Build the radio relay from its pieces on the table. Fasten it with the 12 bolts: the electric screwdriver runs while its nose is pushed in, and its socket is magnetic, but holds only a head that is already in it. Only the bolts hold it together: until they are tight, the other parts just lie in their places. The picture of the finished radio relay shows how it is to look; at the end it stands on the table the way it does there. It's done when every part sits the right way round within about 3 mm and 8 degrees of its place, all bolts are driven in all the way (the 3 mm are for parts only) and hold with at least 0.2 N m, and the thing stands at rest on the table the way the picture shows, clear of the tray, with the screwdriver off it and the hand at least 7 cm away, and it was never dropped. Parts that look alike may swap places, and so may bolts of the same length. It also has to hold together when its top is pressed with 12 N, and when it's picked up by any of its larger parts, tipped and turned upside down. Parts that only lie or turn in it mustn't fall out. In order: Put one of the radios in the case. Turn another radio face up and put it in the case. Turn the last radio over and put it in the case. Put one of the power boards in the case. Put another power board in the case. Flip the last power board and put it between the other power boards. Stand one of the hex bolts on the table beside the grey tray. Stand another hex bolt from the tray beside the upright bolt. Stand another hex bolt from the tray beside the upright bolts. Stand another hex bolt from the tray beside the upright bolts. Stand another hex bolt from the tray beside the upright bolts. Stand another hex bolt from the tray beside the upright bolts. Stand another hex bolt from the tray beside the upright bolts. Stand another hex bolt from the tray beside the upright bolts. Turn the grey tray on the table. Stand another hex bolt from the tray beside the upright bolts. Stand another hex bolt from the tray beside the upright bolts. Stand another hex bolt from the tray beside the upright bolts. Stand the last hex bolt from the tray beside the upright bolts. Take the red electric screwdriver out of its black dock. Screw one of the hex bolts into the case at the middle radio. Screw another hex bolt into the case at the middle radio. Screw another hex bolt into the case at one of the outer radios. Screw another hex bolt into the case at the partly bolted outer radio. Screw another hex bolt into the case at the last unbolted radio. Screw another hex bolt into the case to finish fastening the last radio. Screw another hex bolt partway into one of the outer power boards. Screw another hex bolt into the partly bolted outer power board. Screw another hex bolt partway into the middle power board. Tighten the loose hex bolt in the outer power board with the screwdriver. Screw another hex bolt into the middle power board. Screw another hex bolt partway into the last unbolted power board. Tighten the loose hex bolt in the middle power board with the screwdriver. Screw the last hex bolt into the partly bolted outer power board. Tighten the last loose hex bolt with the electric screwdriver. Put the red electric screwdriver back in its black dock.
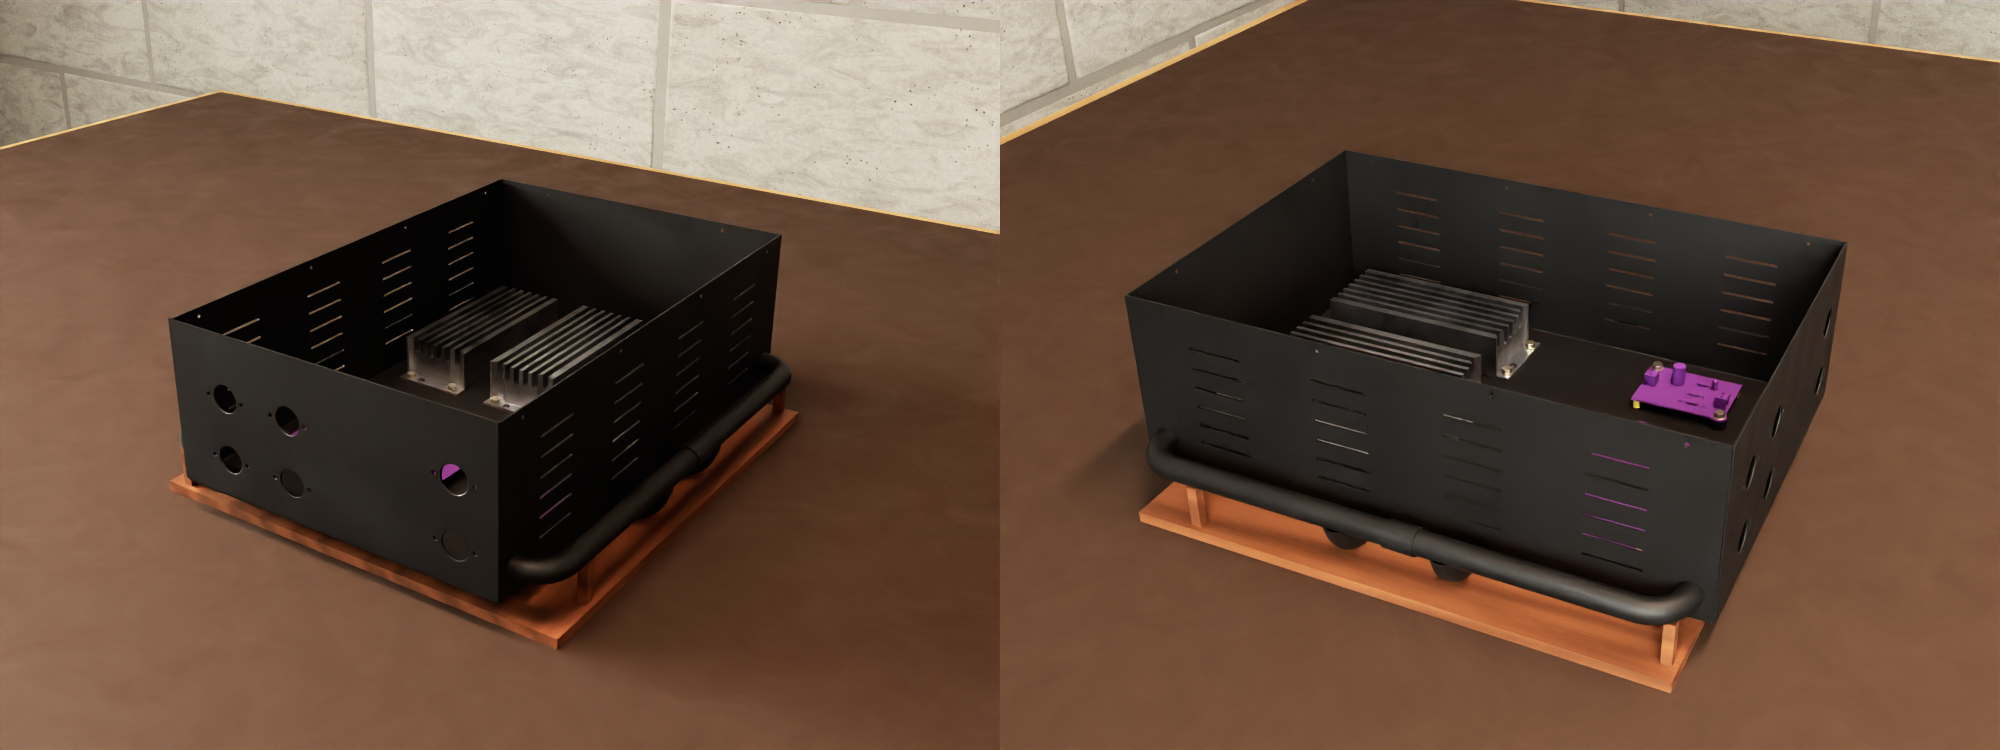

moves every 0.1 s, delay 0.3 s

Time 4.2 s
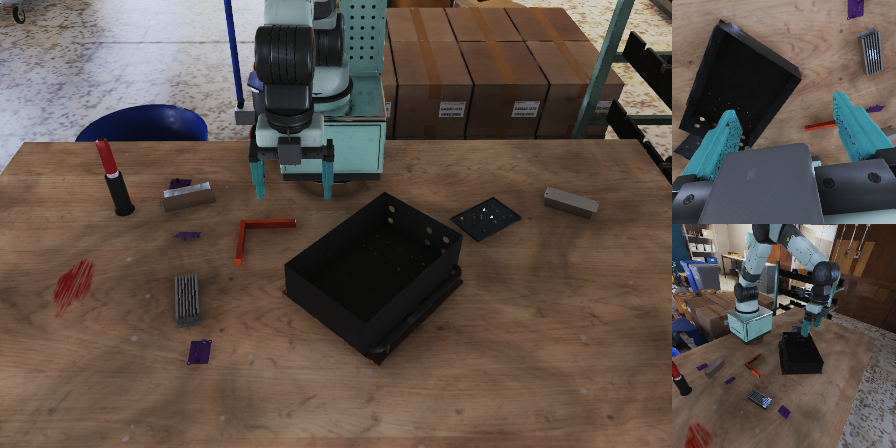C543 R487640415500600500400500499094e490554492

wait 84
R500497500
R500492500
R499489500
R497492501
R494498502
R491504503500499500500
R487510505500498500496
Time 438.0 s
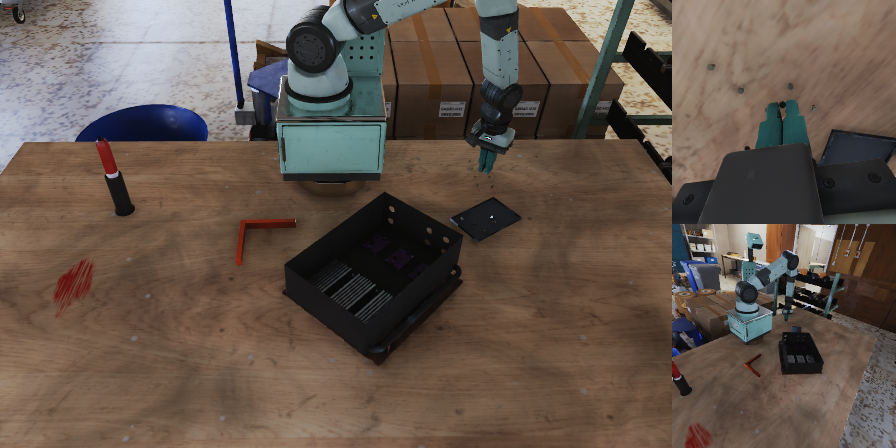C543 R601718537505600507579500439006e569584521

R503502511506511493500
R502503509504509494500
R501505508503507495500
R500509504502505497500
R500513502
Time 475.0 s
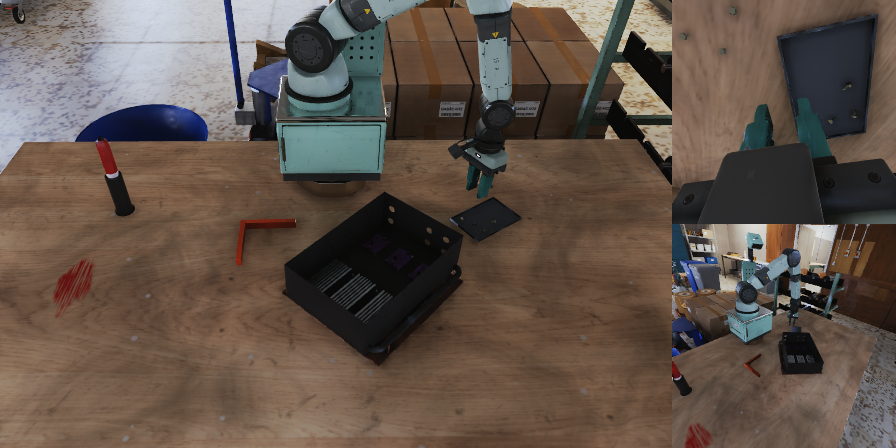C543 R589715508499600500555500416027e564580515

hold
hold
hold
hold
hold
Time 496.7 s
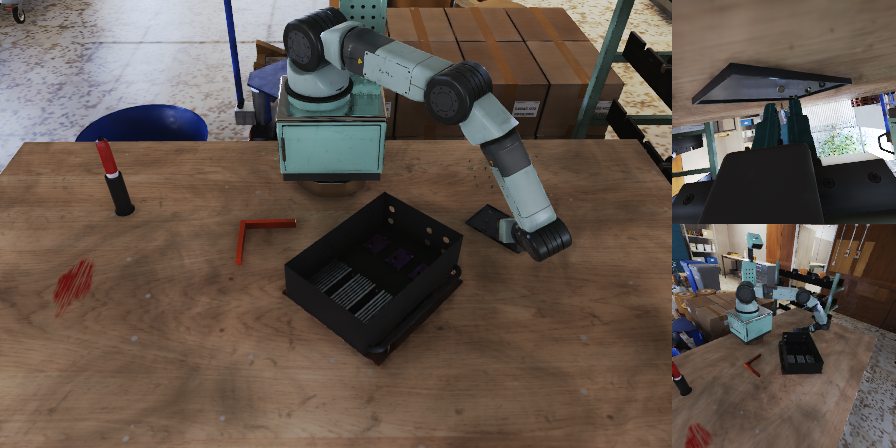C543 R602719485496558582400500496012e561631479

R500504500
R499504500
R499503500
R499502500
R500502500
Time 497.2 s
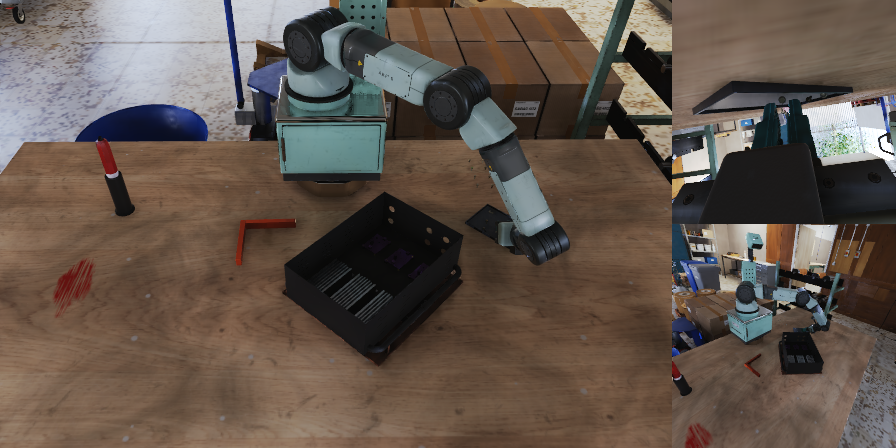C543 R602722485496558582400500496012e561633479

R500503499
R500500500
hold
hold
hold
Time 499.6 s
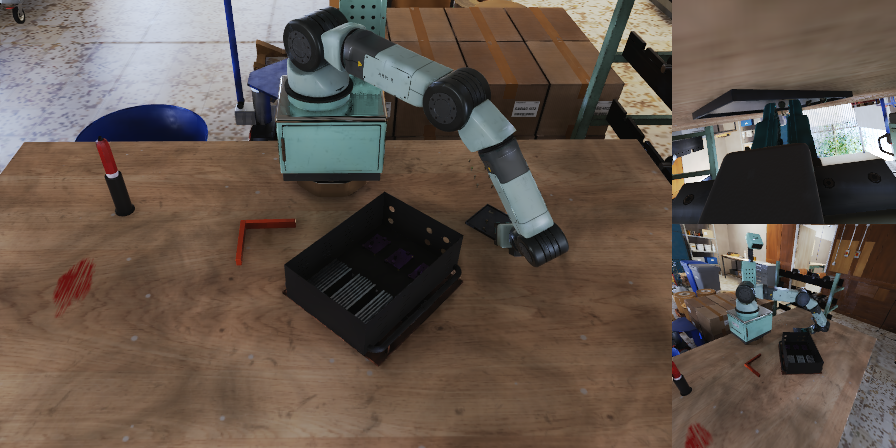C543 R602723485497558581400500496008e560634479

hold
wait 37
Re493500493
Re488501487
Re486502485
Re486504486
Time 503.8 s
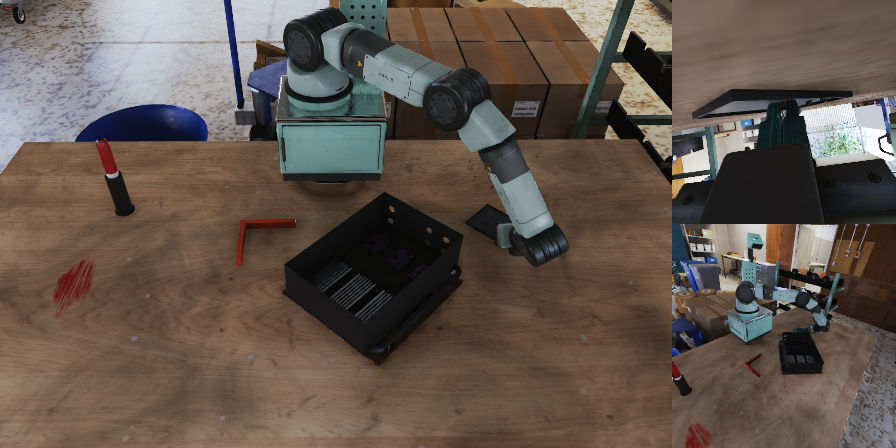C543 R602723485496558581400500496006e560634479

Re485505487
Re485506487
Re486507488
R500496500
R501489501499501500500e493489494
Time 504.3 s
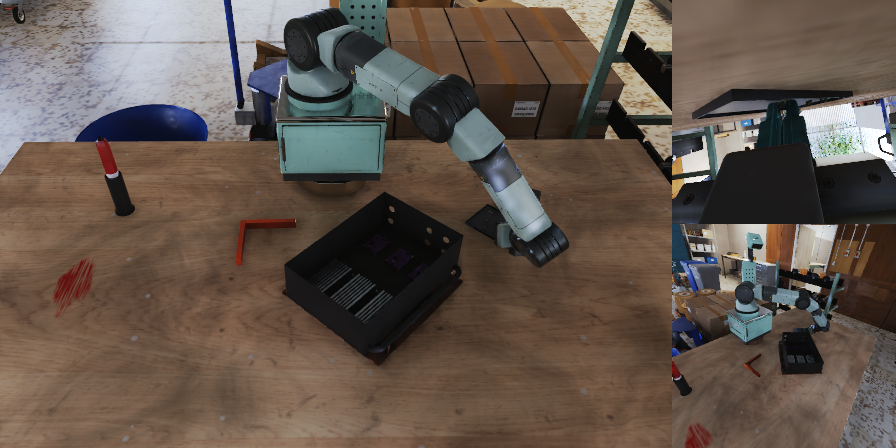C543 R602723485496558581400500496006e554635473

R503487504497502500500
R505490506495503500500
R507494508493504500500
R508496509491505500500
R510498512488506500500
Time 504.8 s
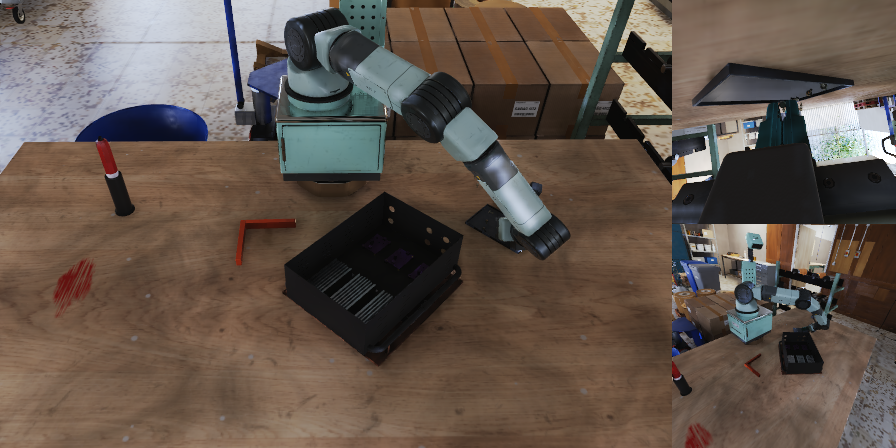C543 R603719486498560580400500498006e549632469

R513498515486507501500
R515498516484508501500
R516499517483508501500
R515500517483508502500
R514500518484509503500
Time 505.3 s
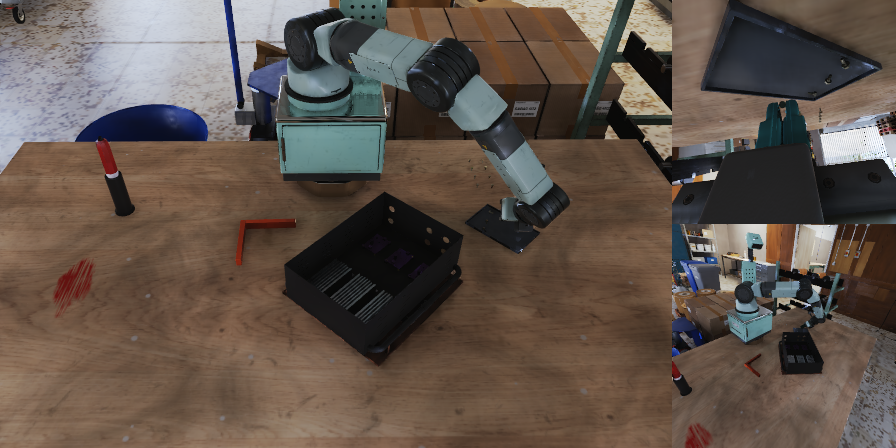C543 R608718492505575566400500508006e551617471

R514500519483509503500
R512500519483509504500
R510500520483508504500
R508500520484509505500
R505500521484509505500
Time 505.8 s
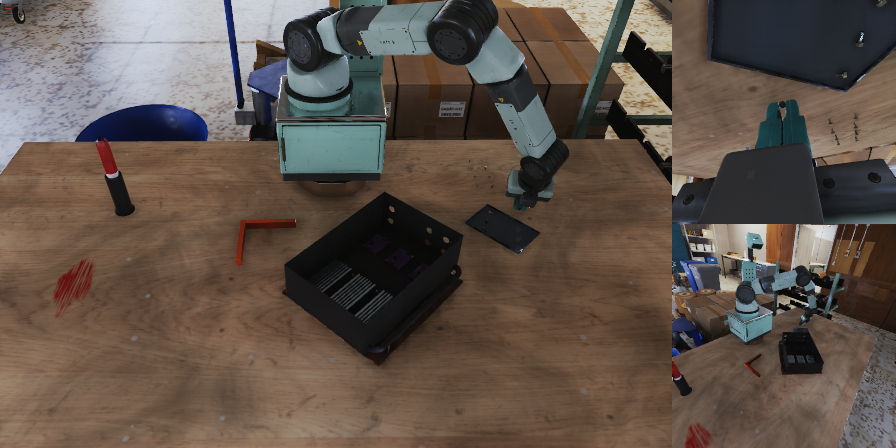C543 R615718502510591540403500523006e559602485

R502501522484509506500
R499501523484508506500
R498500522484508507500
R497500522484508507500
R497501524485509508500
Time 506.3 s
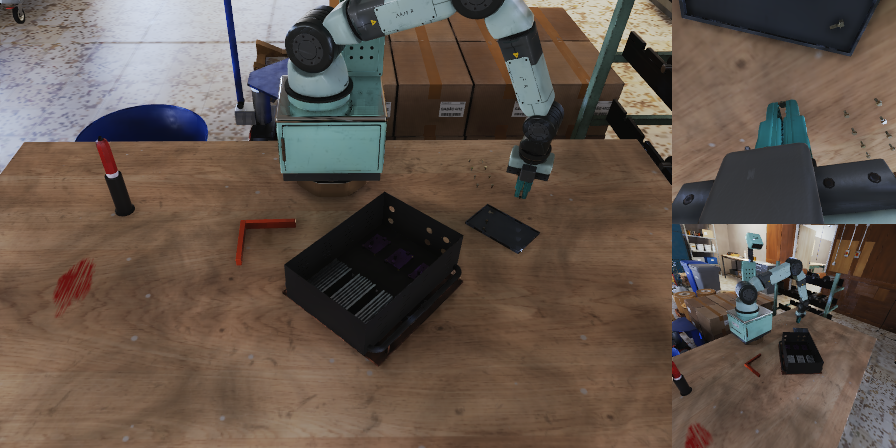C543 R618718512505599512408500538006e571592513

R497502521486508508500
R497502521487508508500
R497502517488506507504
R498503515490505506500e501515530
R498504512493504505500
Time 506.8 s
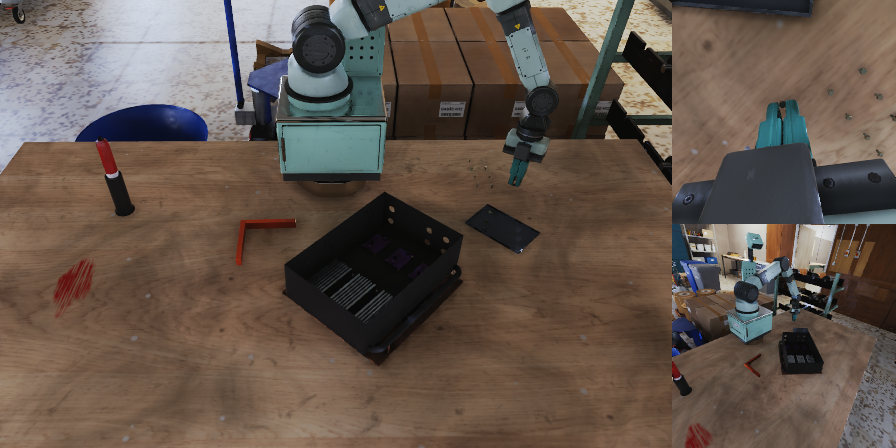C543 R617718523492599486414500551006e576594546

R499505508495503503500
R499508505497502502500
R500512502
R500511500
R500505500500500500500
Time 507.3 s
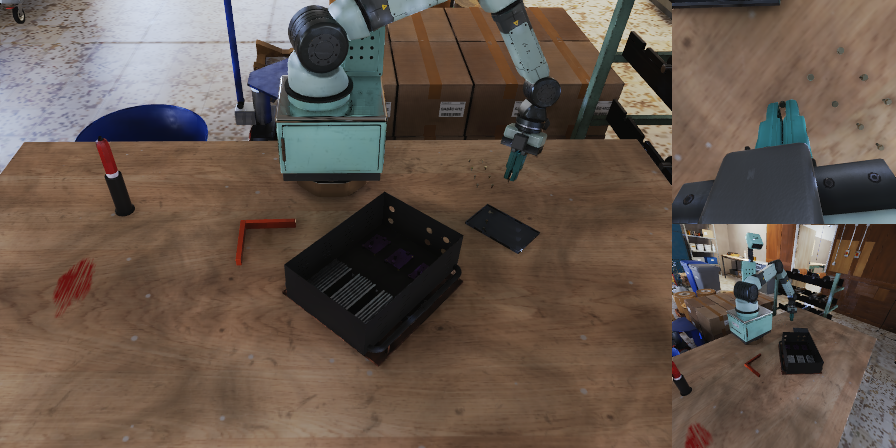C543 R616720530482595474418501558006e577601561

R500501500
hold
hold
hold
hold
R500501500
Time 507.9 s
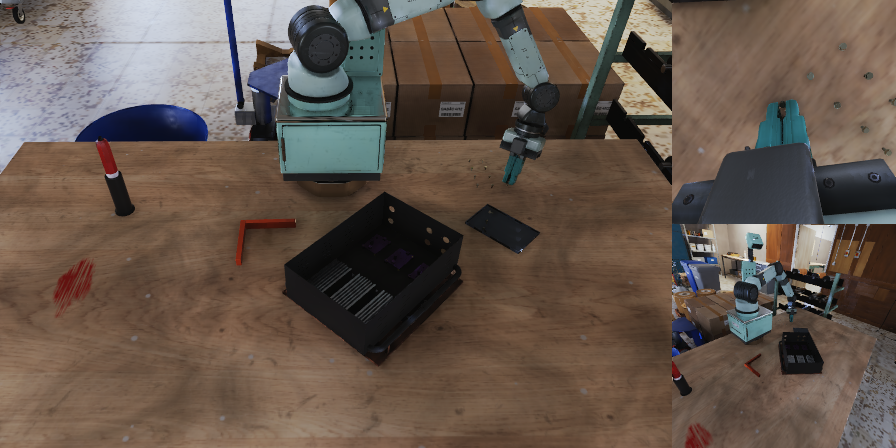C543 R616724530481594473419500558006e578605562

R500502500
R500503500
R500503501
hold
R499502501
R499503500
R500503500
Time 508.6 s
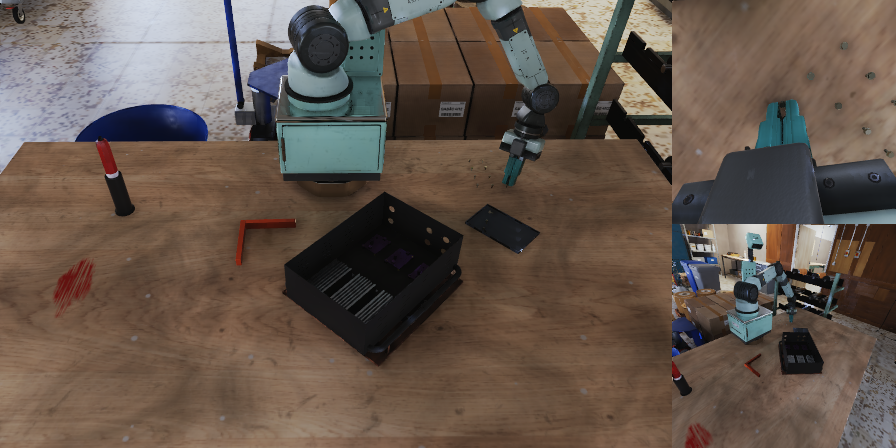C543 R616725530481594473419500558006e578606562

R500500500
hold
hold
hold
hold
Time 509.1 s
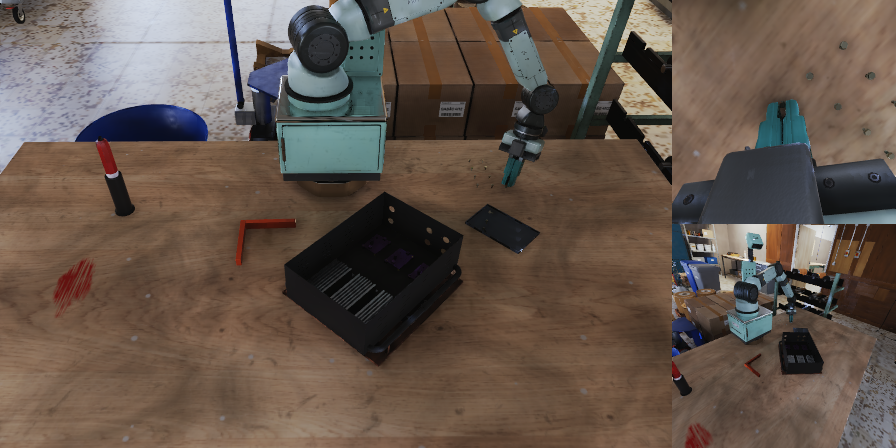C543 R616725530481594473419500558006e578606562

hold
hold
hold
R500500500500500500514
R500500500500500500508
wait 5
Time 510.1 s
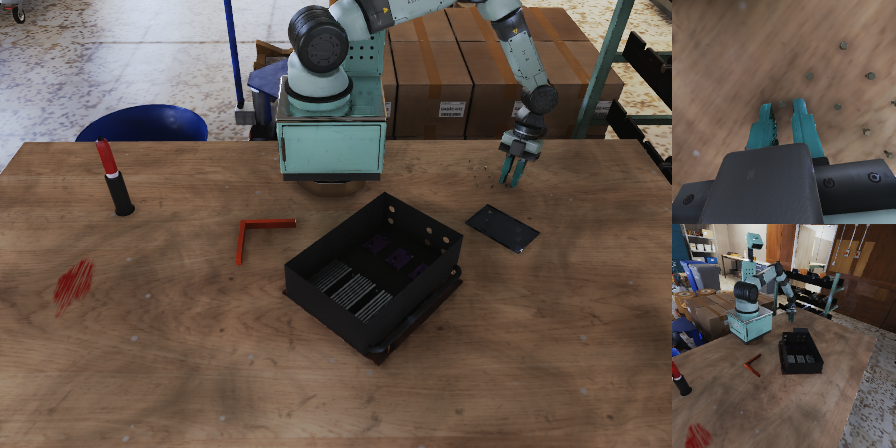C543 R616725530481594473419500558014e578606562

hold
hold
hold
hold
hold
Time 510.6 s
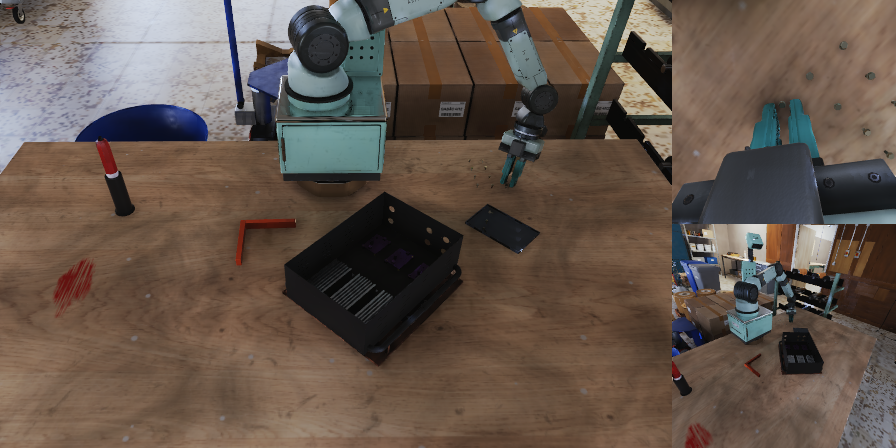C543 R616725530481594473419500558014e578606562

hold
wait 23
R500494499
R501486499500501500500
R500484498502502499500
R499489497504504497504
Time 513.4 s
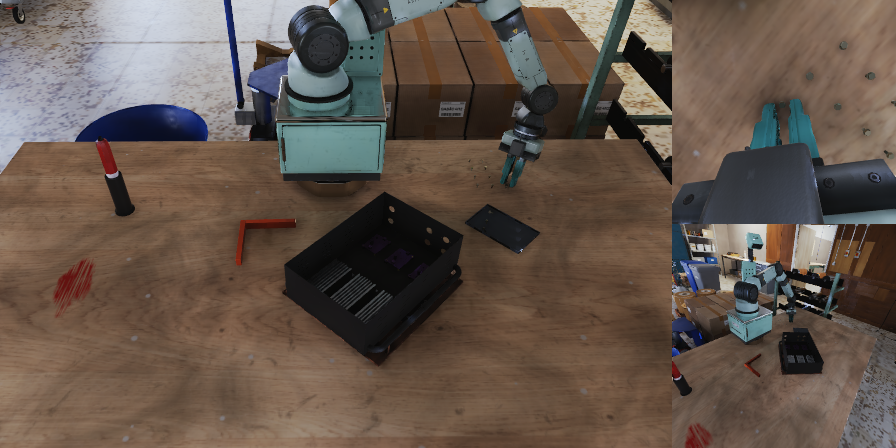C543 R616725530481594473419500558014e578606562

R498494495505506495500
R497496494506507495500
R496497492508509494500
R495498490510510492500
R494498489510512489500
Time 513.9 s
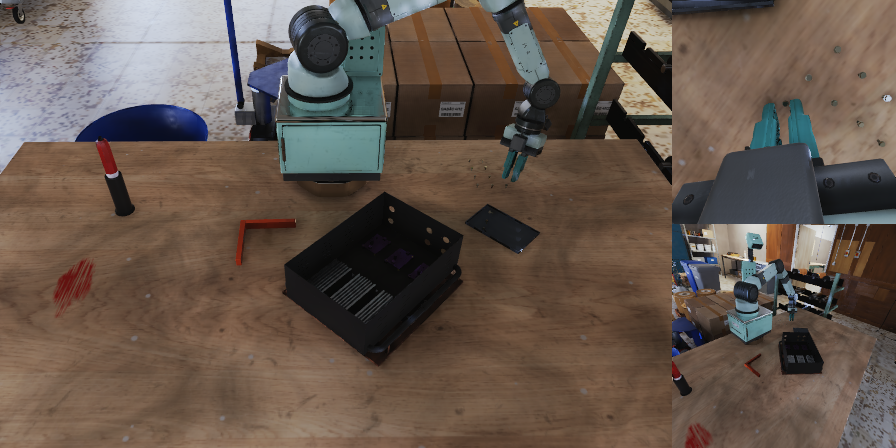C543 R615720529484596478422501562017e577600559

R494498489510512489500
R494498488510513488500
R494499488510513488505
R494500488509512488500
R494500488509512487503
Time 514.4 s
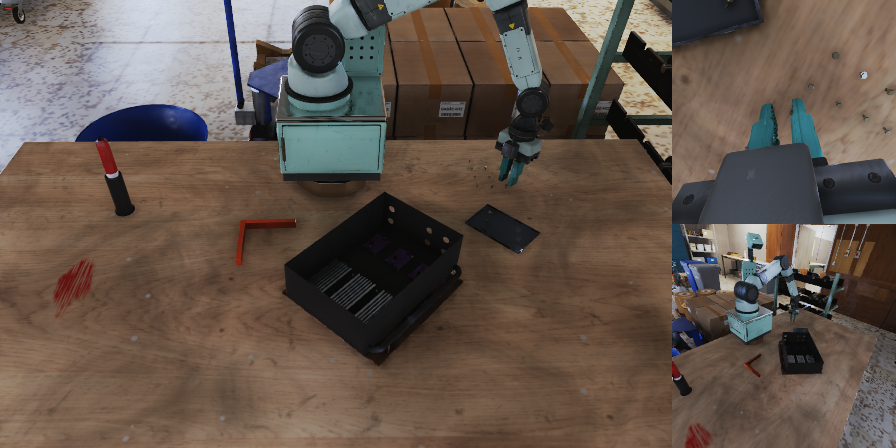C543 R613719524496600496435501576018e575591543

R494500487508513486500
R495499488507513486500
R494500488507513486500
R493500488506512486500
R493500488505512486500
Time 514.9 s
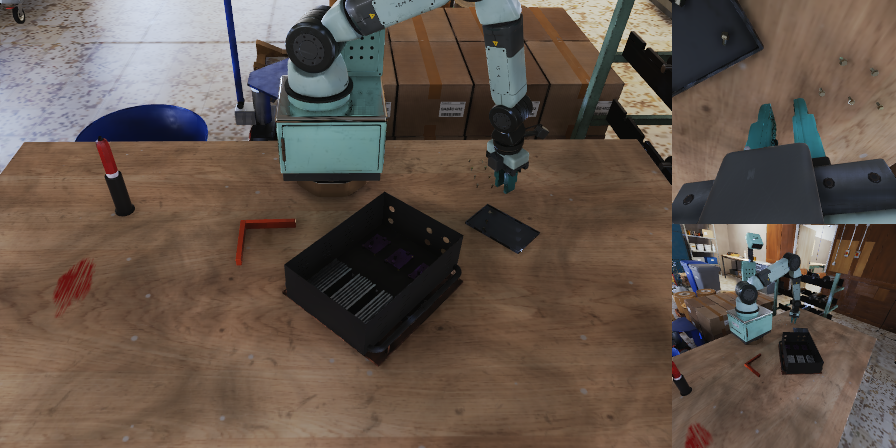C543 R610718518520598510453500588021e567586514

R493500488505512485504
R493500488504513484500e459536444
R493500487504513484503
R493499488503513484500
R493499488502513485500
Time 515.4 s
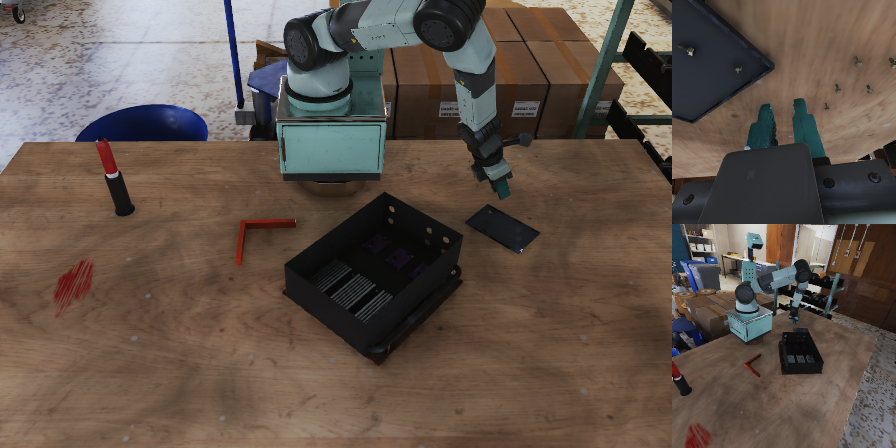C543 R606718512545588512474501597023e549595479

R493500489501512485500
R492501489501511485500
R493501490500510487500
R494500491500509489504
R496500494499507491500
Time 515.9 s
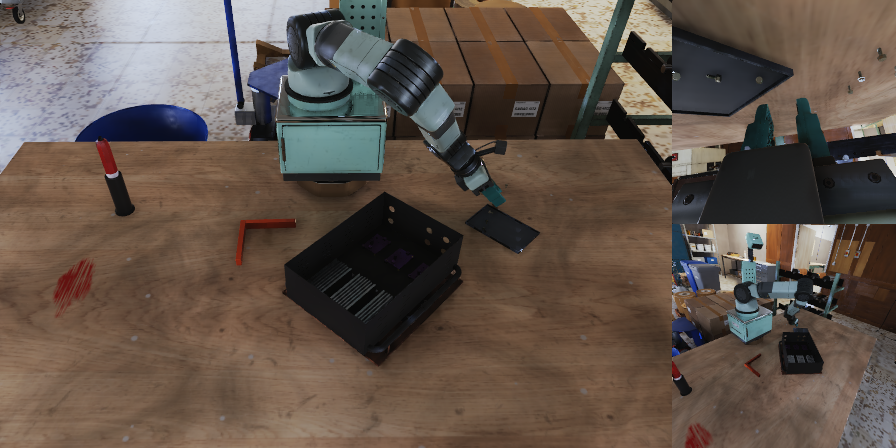C543 R603718506569572502497500600026e531615459

R497501495499506493500
hold
R499500499
hold
R500500500500500500503
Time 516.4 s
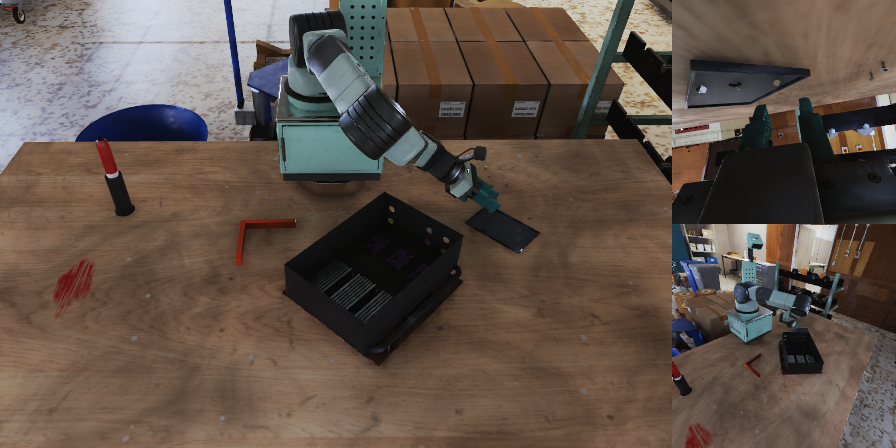C543 R600718502581558491511500599030e520632453

hold
hold
R500500500500500500494
hold
hold
